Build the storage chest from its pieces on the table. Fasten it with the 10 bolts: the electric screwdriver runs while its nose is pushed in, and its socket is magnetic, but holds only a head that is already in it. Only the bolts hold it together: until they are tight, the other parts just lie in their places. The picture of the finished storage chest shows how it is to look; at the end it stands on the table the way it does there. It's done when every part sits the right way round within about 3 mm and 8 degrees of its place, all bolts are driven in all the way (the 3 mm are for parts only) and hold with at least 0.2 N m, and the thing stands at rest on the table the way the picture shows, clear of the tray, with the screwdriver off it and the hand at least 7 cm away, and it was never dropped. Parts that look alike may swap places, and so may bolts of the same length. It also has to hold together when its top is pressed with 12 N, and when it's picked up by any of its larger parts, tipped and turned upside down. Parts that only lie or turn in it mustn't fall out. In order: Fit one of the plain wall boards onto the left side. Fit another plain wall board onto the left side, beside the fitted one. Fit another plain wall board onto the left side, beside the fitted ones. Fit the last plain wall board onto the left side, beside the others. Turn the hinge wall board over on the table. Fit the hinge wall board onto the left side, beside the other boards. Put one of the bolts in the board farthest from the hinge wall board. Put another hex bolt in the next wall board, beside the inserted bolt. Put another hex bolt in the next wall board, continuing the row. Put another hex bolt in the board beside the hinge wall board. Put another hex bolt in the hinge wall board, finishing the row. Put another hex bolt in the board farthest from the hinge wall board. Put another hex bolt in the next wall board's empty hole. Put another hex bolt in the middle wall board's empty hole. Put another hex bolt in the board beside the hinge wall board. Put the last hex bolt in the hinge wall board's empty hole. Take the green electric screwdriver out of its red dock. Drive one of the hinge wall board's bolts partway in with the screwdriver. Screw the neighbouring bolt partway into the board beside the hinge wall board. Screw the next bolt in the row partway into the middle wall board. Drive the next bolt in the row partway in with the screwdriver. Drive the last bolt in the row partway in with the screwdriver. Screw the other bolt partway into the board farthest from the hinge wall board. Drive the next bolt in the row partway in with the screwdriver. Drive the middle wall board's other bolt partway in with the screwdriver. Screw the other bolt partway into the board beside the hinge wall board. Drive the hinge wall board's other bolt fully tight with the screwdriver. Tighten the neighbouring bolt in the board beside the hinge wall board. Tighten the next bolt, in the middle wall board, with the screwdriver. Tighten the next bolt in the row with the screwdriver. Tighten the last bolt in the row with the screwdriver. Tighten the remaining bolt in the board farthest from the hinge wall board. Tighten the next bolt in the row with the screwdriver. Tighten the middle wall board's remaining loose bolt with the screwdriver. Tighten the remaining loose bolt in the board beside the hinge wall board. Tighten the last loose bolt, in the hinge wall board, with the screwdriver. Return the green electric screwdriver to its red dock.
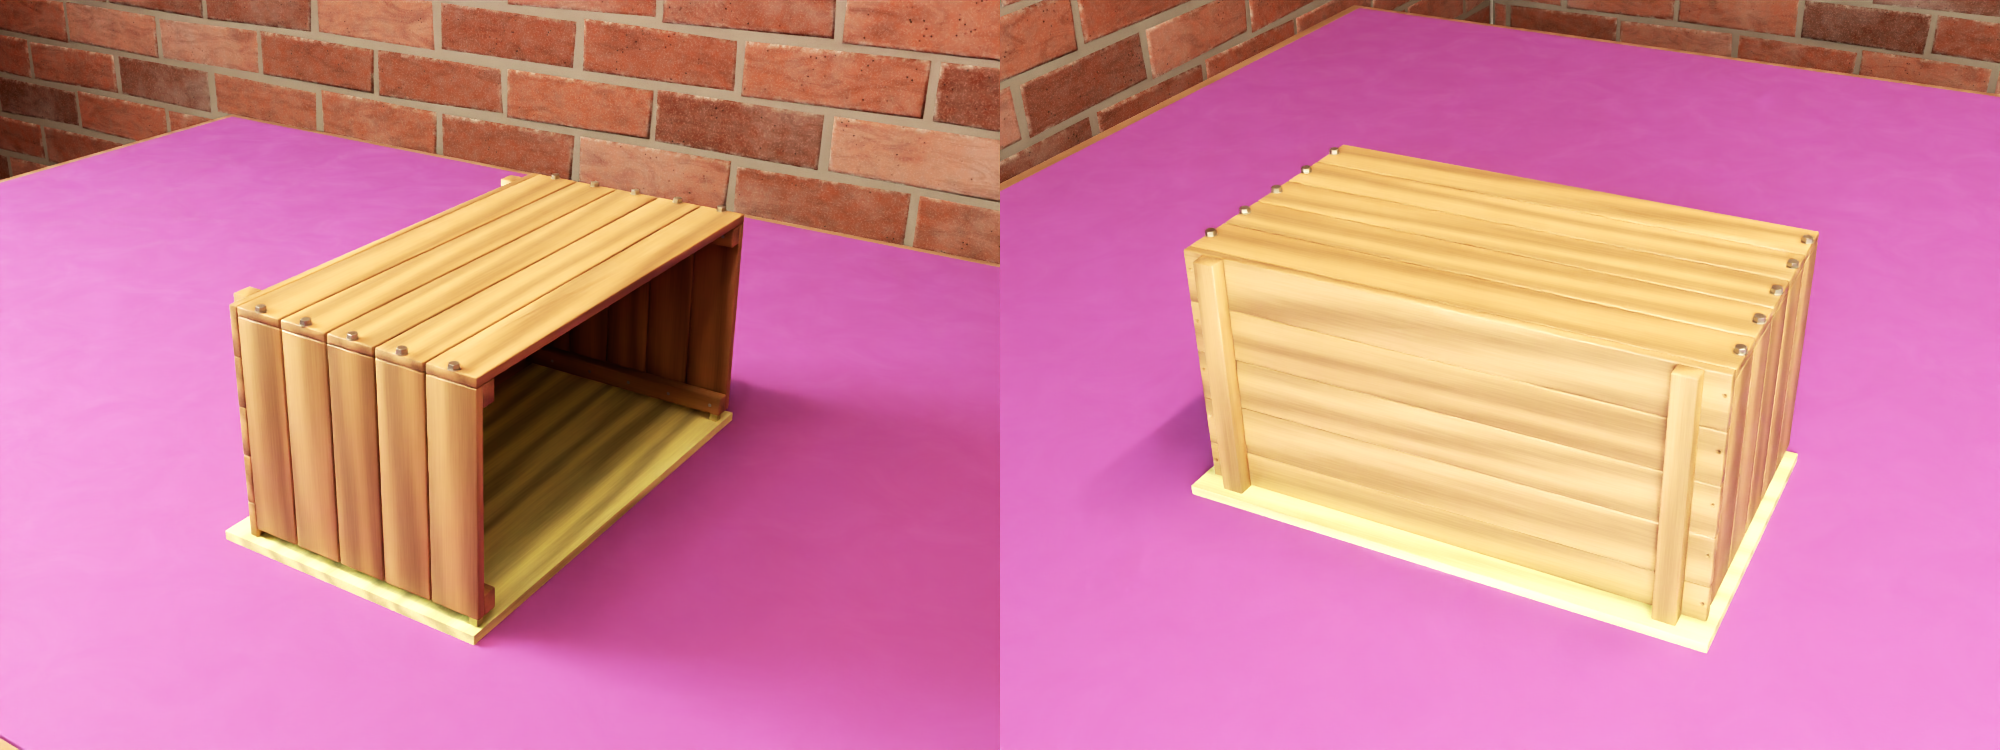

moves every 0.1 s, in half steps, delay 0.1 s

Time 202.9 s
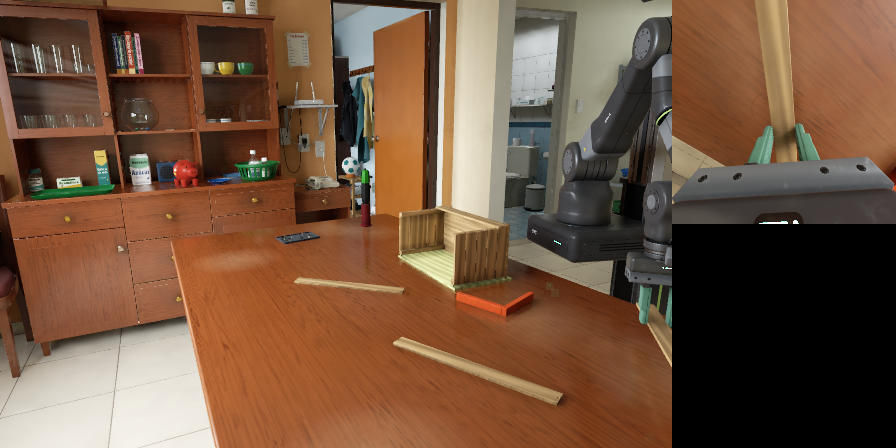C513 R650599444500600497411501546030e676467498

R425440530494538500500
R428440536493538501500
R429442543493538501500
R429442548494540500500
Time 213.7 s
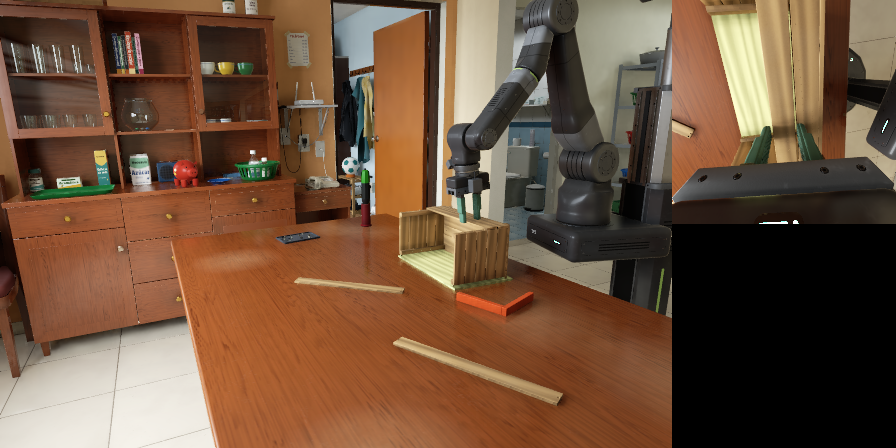C513 R598576555511599502594489533035e645443558

hold
R506498503
R507498501
hold
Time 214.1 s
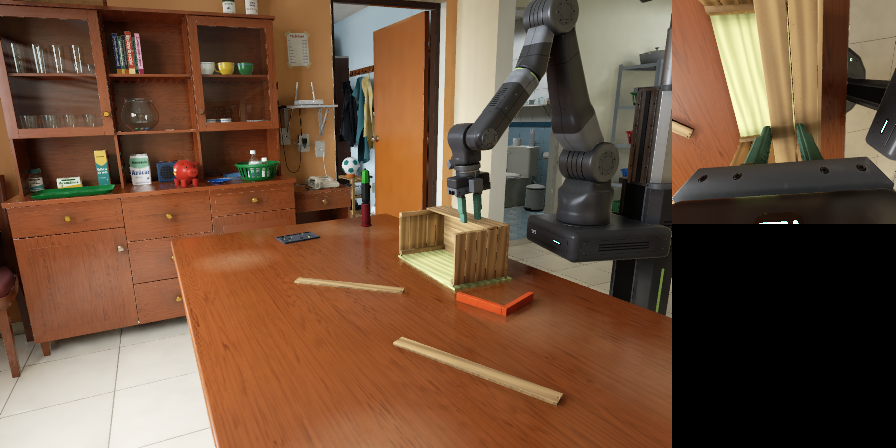C513 R599576555511599502594489533035e646442559

R504500501
hold
R504498501500500500510
hold
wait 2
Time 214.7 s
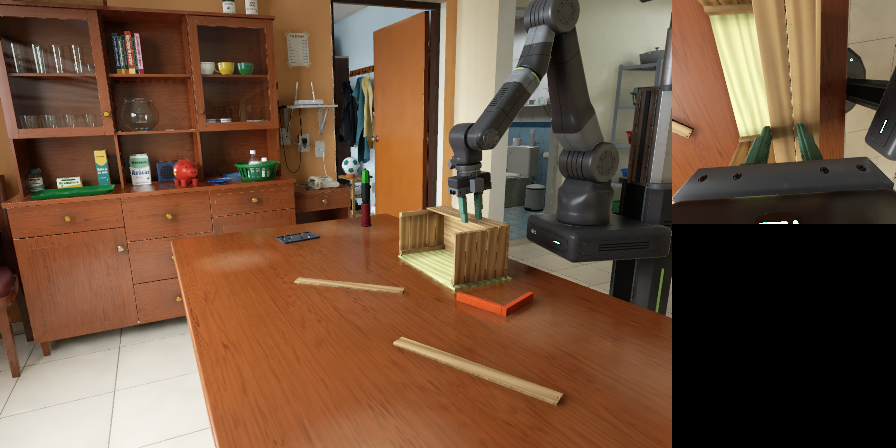C513 R599576555511599502594489533036e646442559

hold
hold
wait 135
R501494501
R501484501
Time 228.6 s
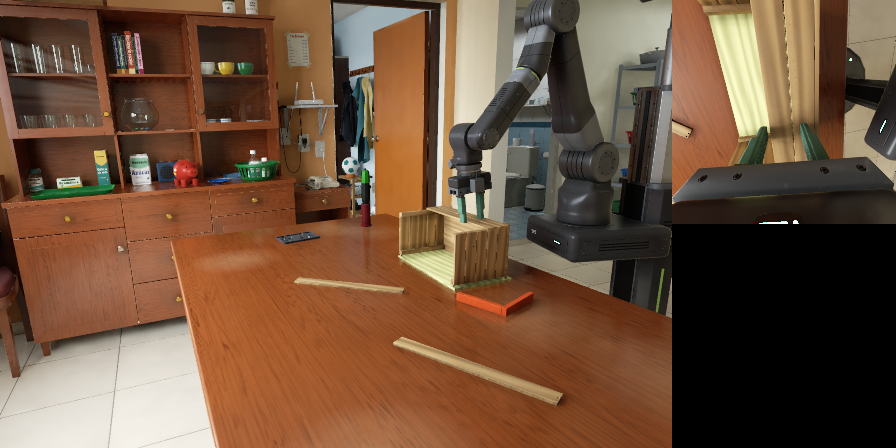C513 R600576555511599502594489533046e646442559

R501472501
R501462501
R503462503
R503470503
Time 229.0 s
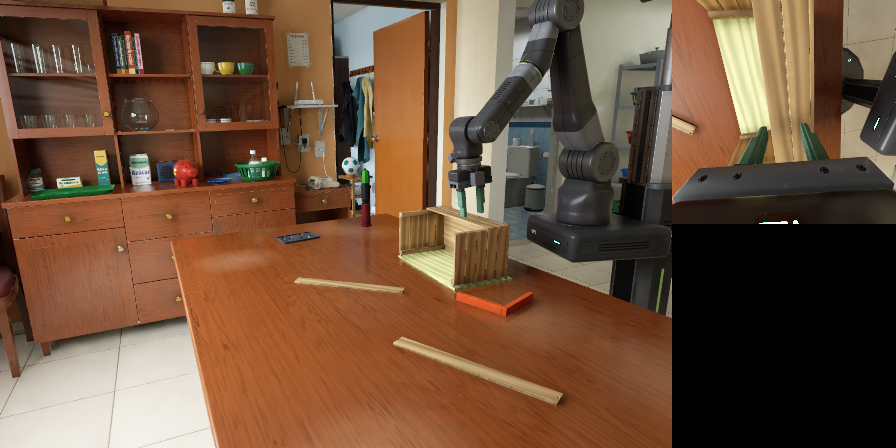C513 R599569556511599502594489533046e652439561

R501482501
hold
R500498500
hold
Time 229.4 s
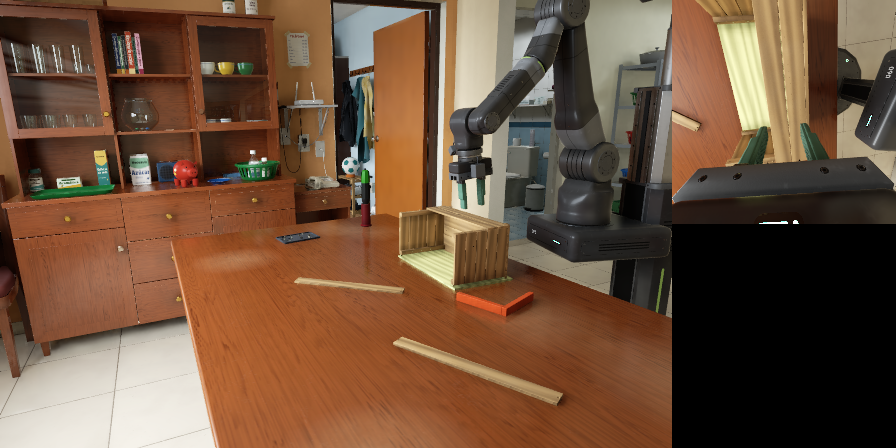C513 R600566556511599502594489533046e654438562

hold
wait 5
B502503500
B508512500
R501500499 B515524500
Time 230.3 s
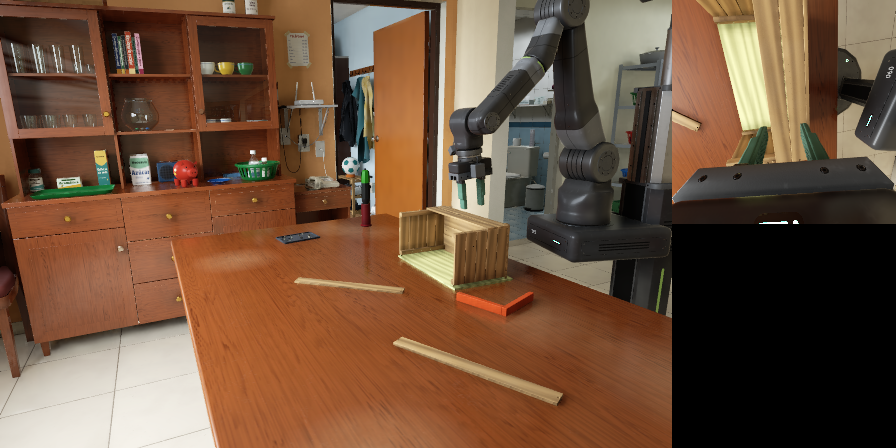C513 R599566554511599502594489533046e653438560

B522534500
B527542499
B531548499
B533551499
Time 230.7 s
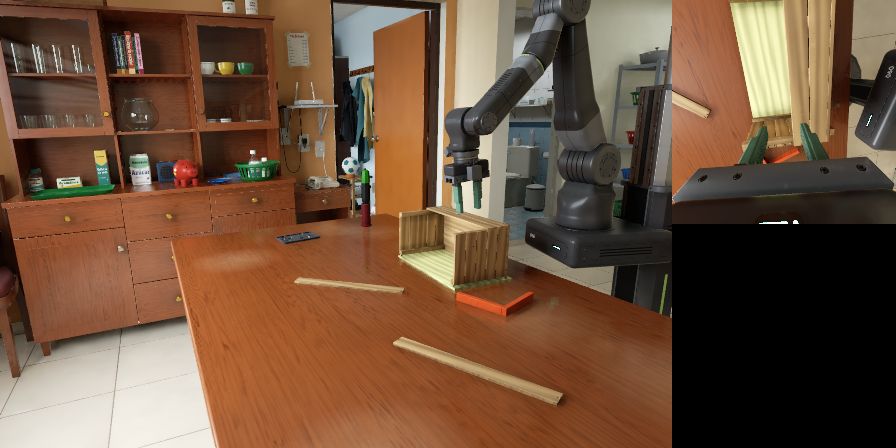C513 R591566538511599502594489533046e643438541

B532550500
B530546500
B526540500
B520531499
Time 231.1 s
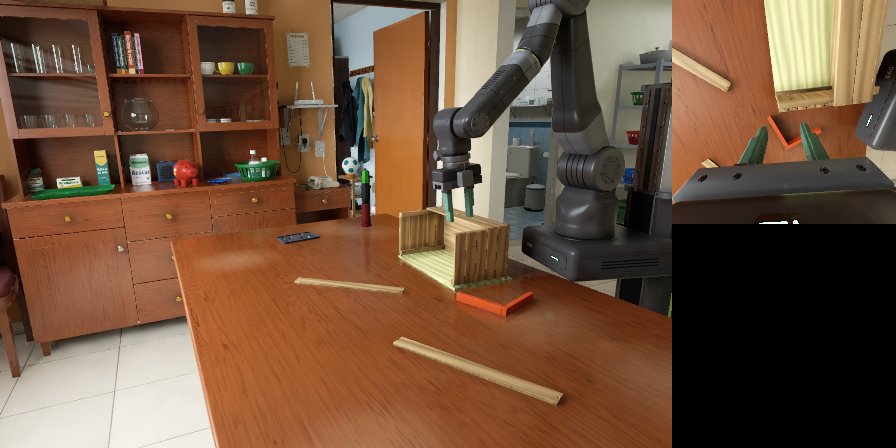C513 R578566515511599502594489533046e632438520

B513521499
B506510500
hold
hold
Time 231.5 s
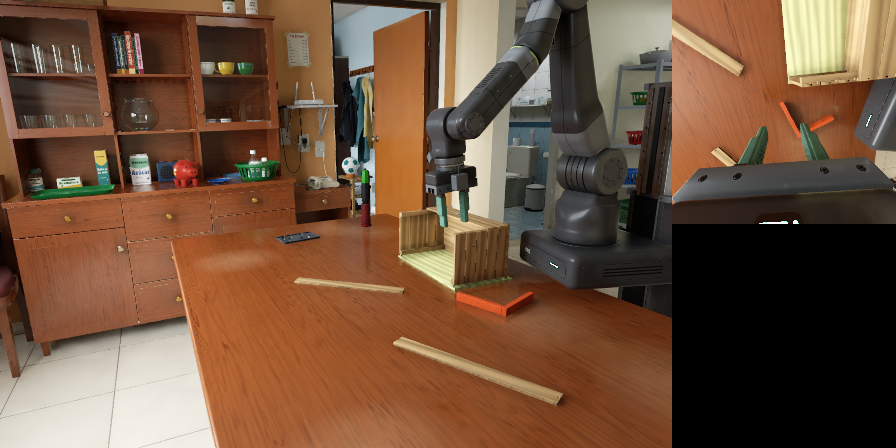C513 R574566507511599502594489533046e629438514

hold
hold
hold
hold
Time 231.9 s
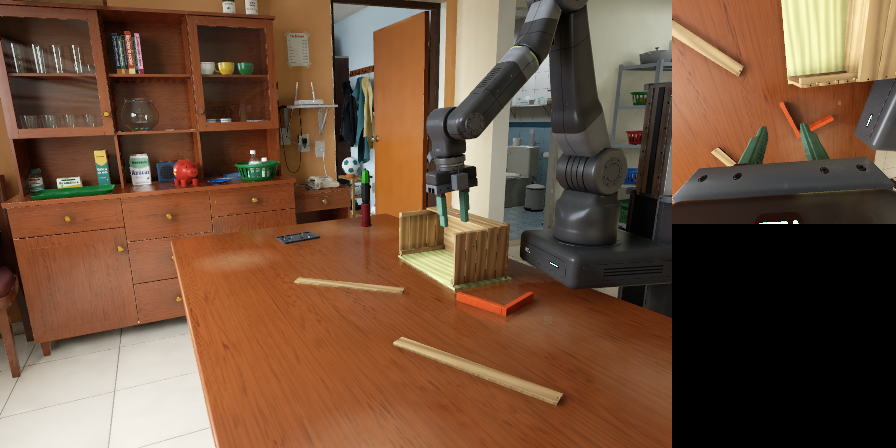C513 R574566508511599502594489533046e629438514

hold
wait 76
R500496500
R500492497500500500505
R494490486500498500500
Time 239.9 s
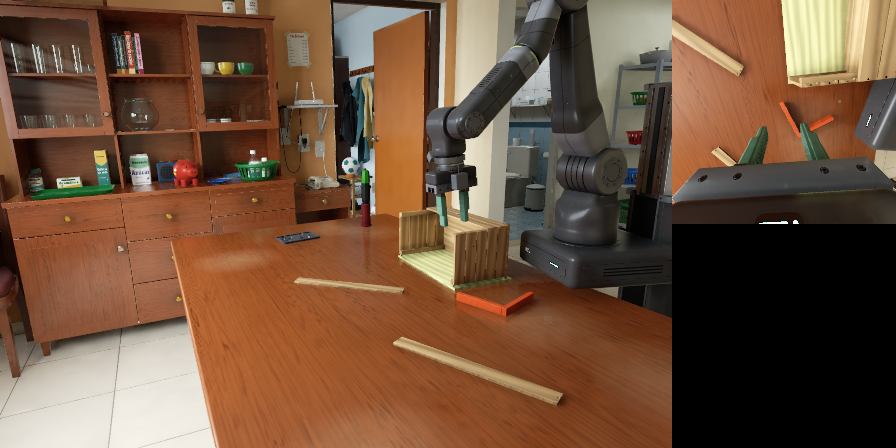C513 R574565507511599502594489533046e629438514

R487494470499494501500
R480504449500490503497
R472516429500486503500
R470526417500484503500
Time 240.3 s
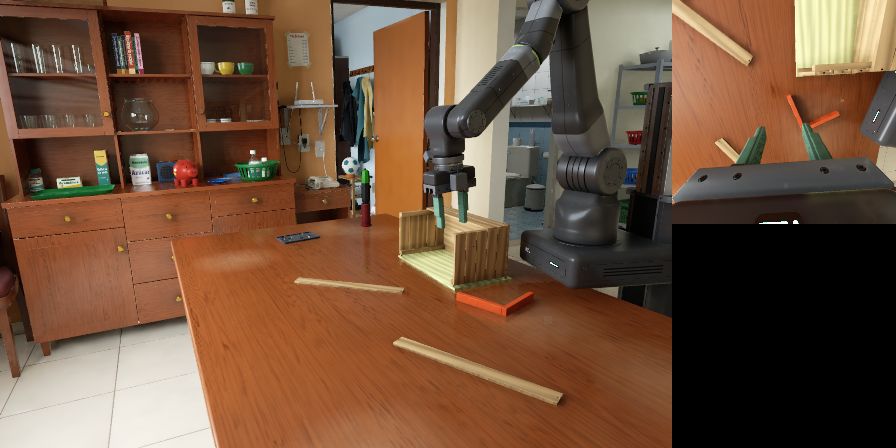C513 R570567496509600503591490539048e626440508

R473530411499484504500
R479534408497484503500
R484536405497484503500
R490538405497484506500
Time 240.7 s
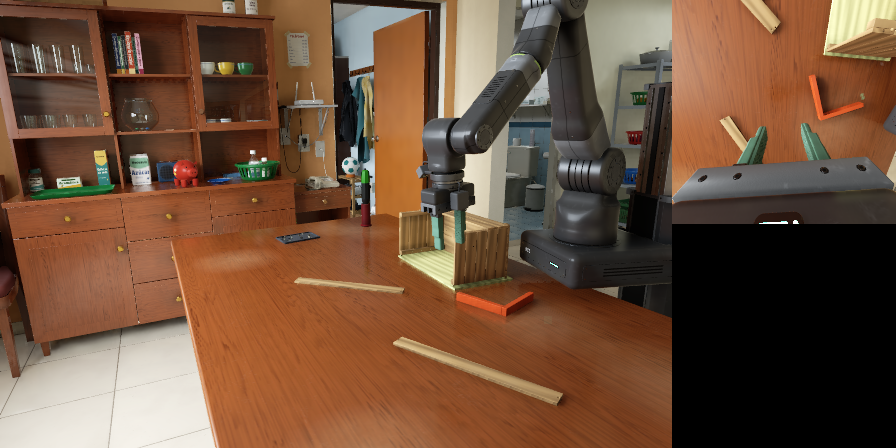C513 R564574476507600503586492551048e619447496

R494538404497484506500
R501538402497484503500
R508538404497486503500
R512538408497486503500
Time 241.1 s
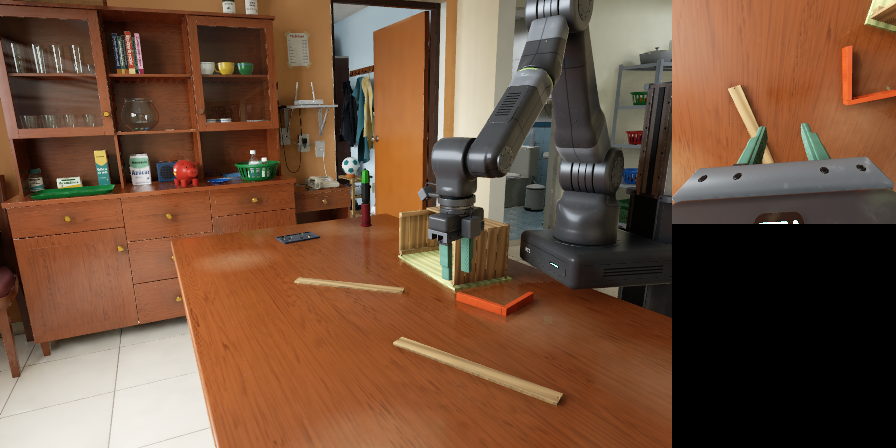C513 R564583454504600503579495560048e616455482

R515540411496484501500
R520542409494484503500
R525542407496486504500
R528540415497488503500
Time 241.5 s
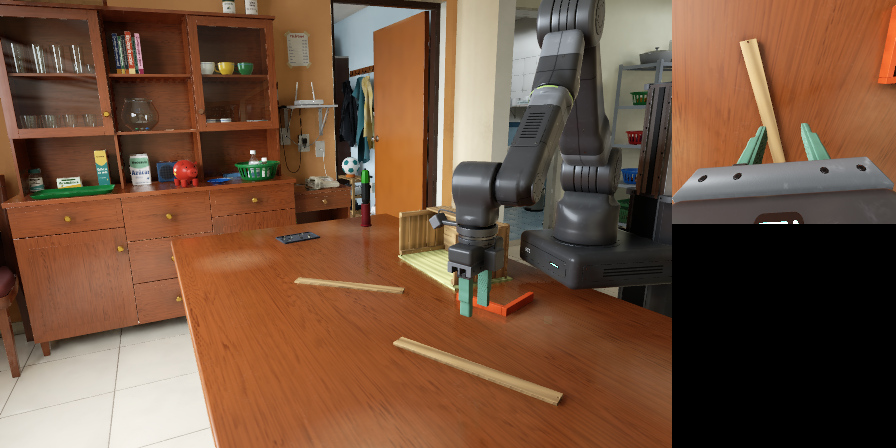C513 R568593433502600501572498569048e616464468

R525536429497488503500
R521528450497490500500
R517518469497494500500
R510508484
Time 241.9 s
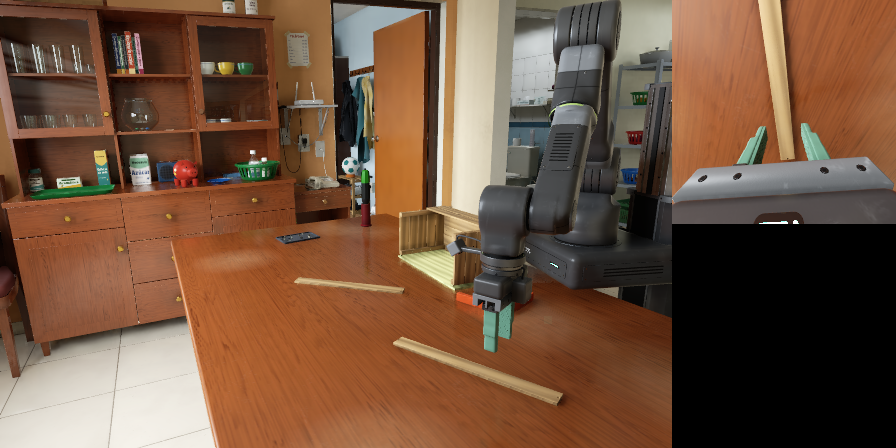C513 R572600421501600500567499574048e618470460

hold
hold
hold
hold
hold
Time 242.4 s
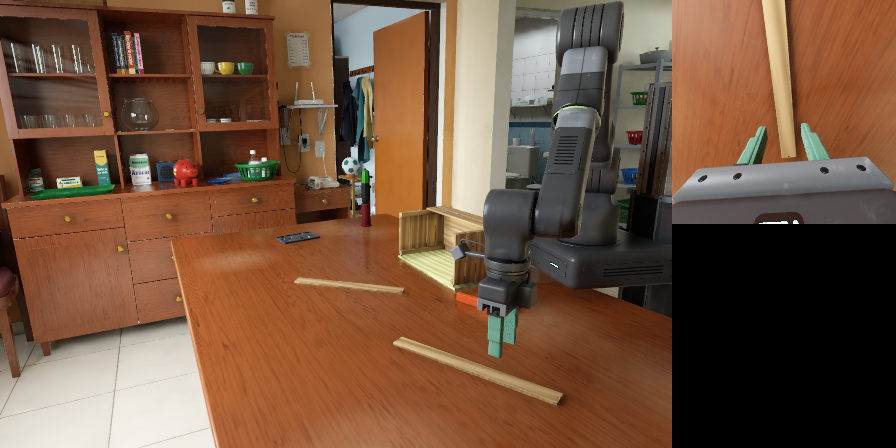C513 R573600420501600500567500574048e618471459

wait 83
R501500501500500500492
R503510503
R503524503
R504544501
R504558501500498500500
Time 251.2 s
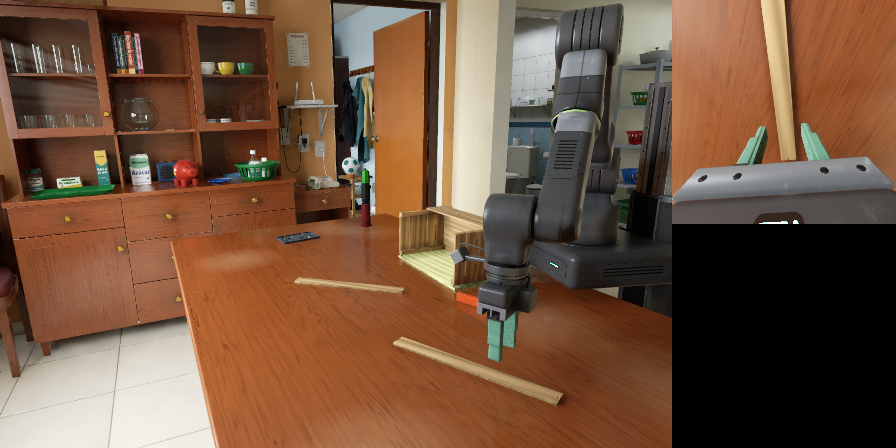C513 R573604420501600500567500574040e617474457

R504554501
R503540503
R503522503
R500510503
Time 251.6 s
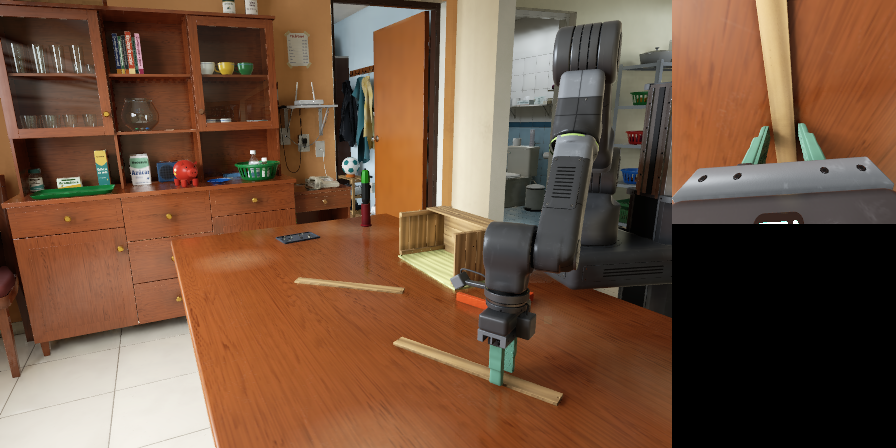C513 R574615420501600500566499575040e615480453

hold
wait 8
R501502501
R503498503500500500480
R501496504
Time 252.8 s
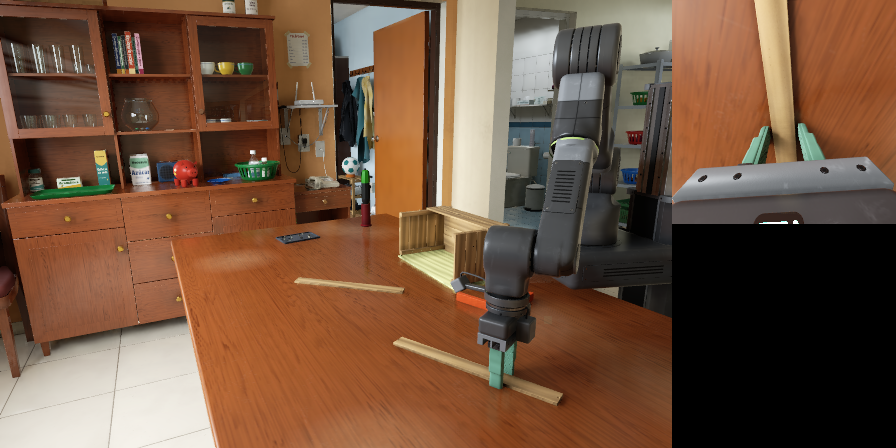C513 R574615420500600500566500575040e615480453

hold
R501496501
hold
hold
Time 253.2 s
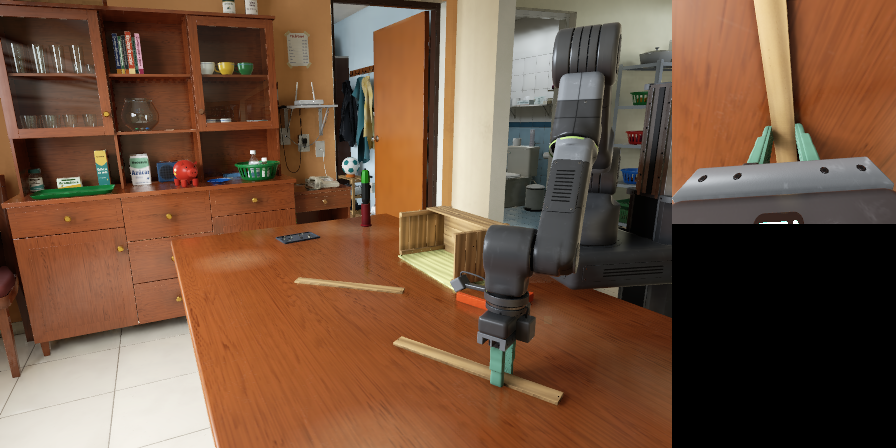C513 R574615420501600500566500575030e615480453

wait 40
R500494503
R501486504
R497474511500502500500
R490462521
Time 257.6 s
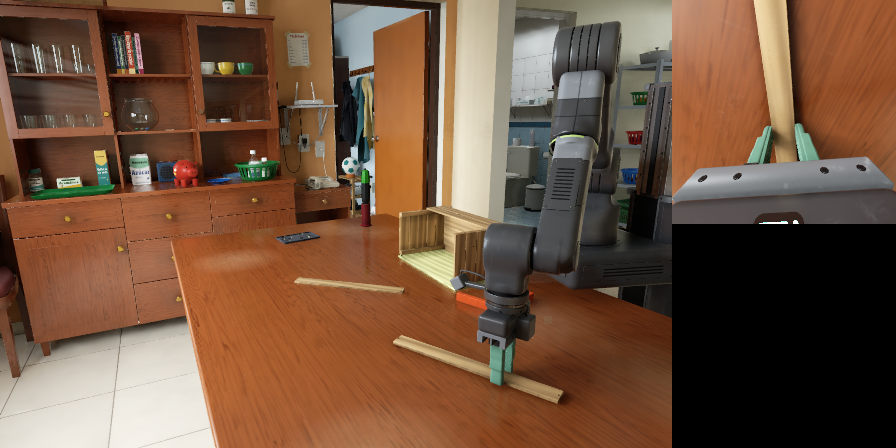C513 R574613421501600500566500575030e615478455

R479456538500504500500
R469454557503506500500
R463456574503508500500
R463460582503508500500
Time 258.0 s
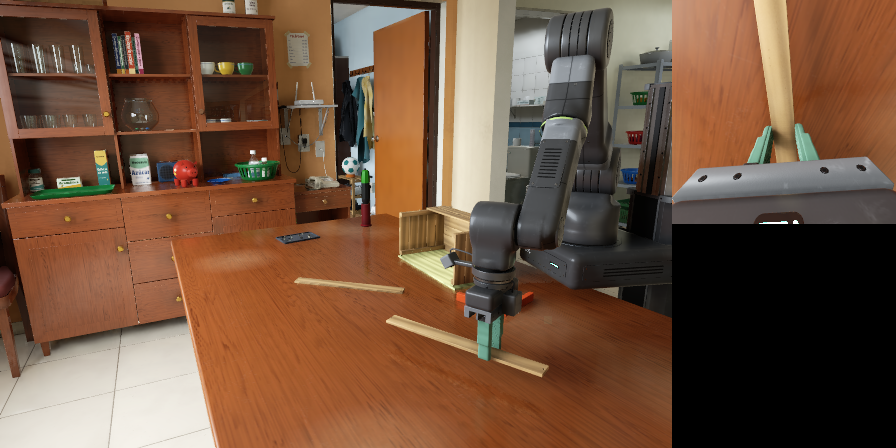C513 R567603433501600501570499572030e613470464

R465462589501508499500
R466462593501508499500
R471462595503508500500
R476462595503510500500
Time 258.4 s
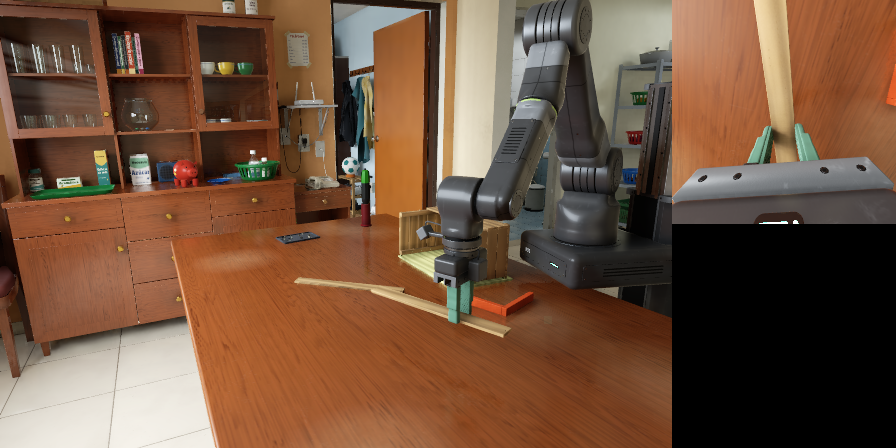C513 R560596450502600501573498568030e609462477

R483462593503510500500
R488462595503508500500
R493462595501508499500
R496462595501510499500
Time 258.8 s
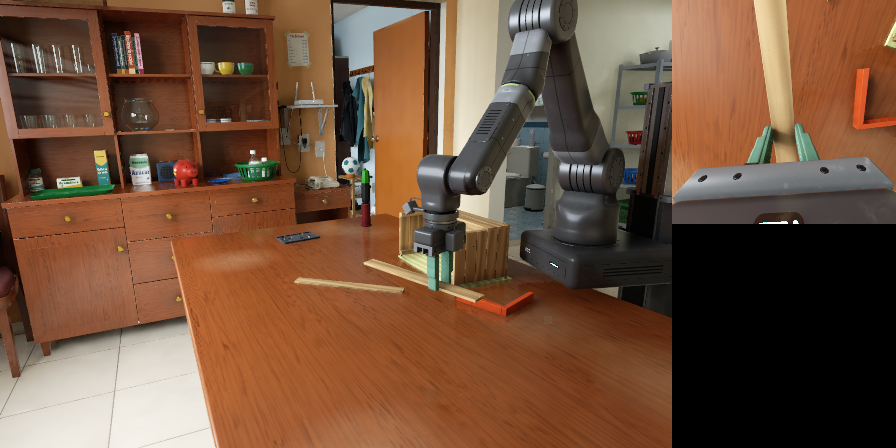C513 R556586474503600502578497562030e609455490

R500466596503510497500
R505468598503510497500
R510468598503510500500
R522466598503510500500
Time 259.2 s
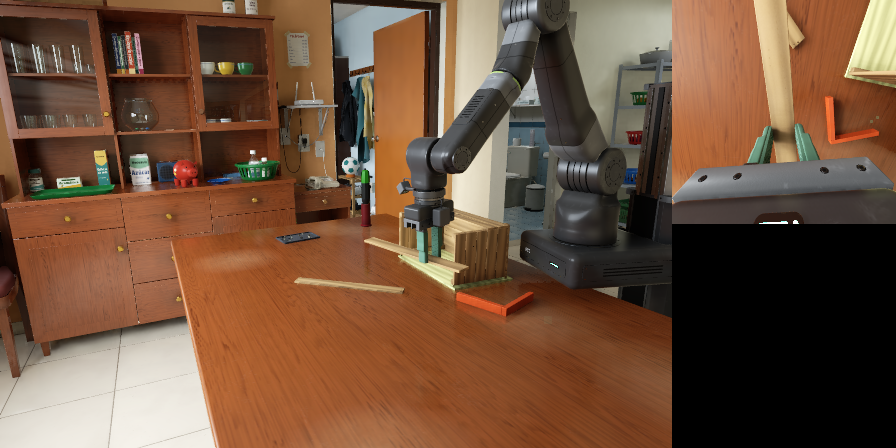C513 R556579495504600503583495555030e612449503

R529466596501510499500
R529466593503510497500
R533468592503510497500
R538472592501510499500
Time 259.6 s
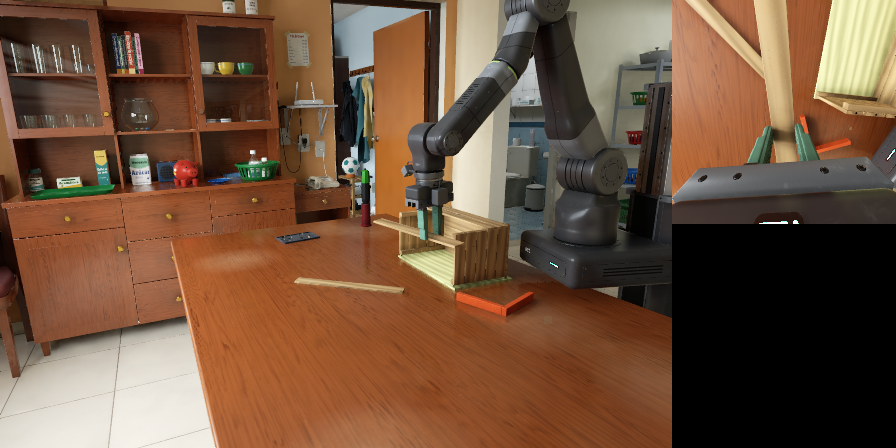C513 R562573513506600504587493550030e619442515

R544474589501510499500
R548476585503510497500
R554474582503510497500
R560472579500510497500
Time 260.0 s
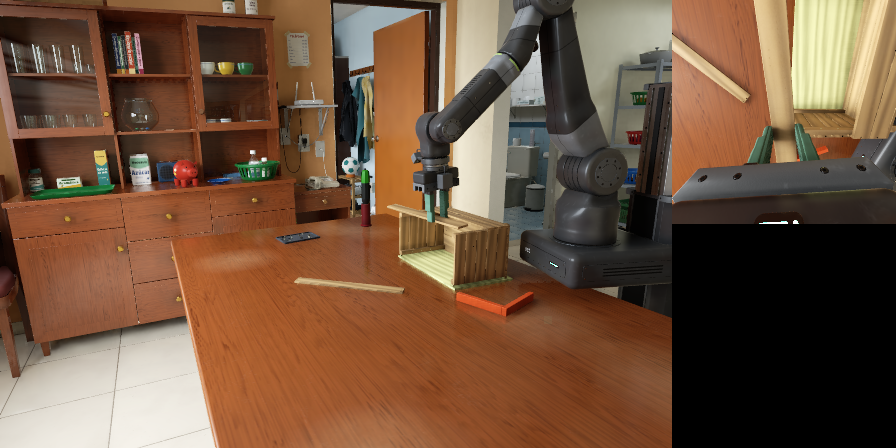C513 R573567535508600503590492542030e628438524

R562476573500510497500
R564484563503510497500
R557500551503510497500
R545520537500508497500
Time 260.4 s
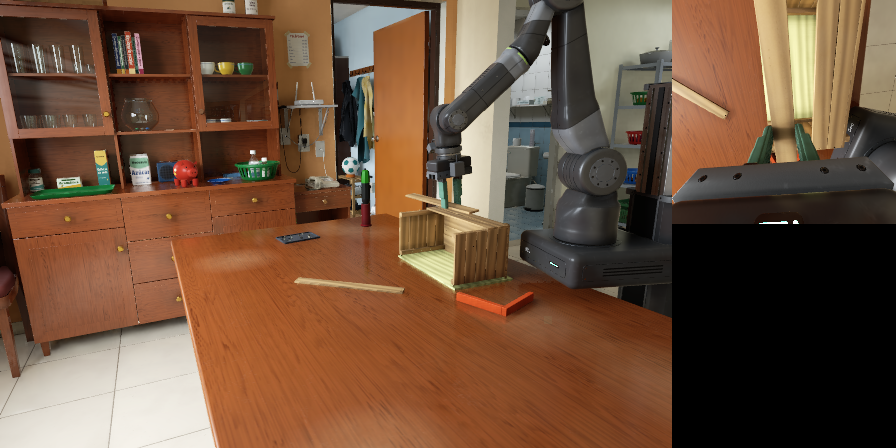C513 R587564549509600503593490535030e637435529

R528536523
R511544508
R504536501
R501522501
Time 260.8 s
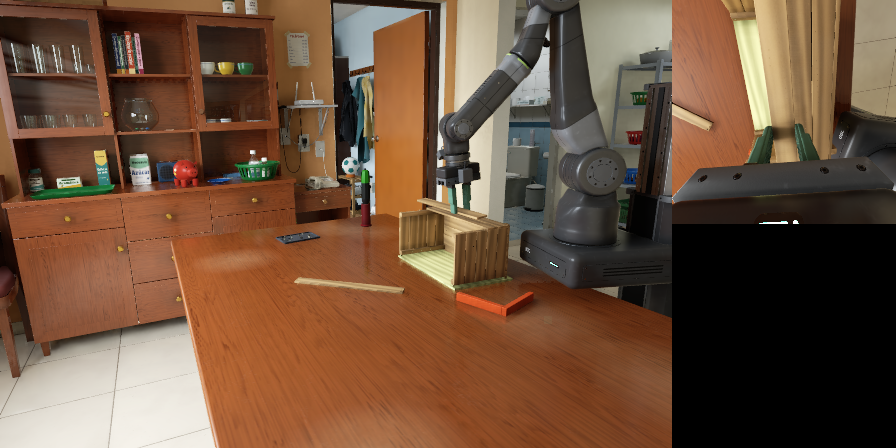C513 R590571552511599502594489533030e631437531

R501510501
hold
hold
R501498499
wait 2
